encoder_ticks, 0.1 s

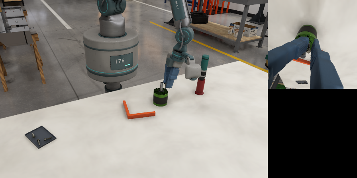R joints -17 46 111 -25 31 138, 507 92 106, -2 -24 -97, 99 -13 1, 10. Torso joints 255. Base. Camera 1274 -501 635, -77 40 -50, 46 89 1
1850,2567,3312,1759,2403,3613,10,255,0,0,2048

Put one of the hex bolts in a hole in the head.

1849,2568,3314,1758,2401,3616,7,255,0,0,2048
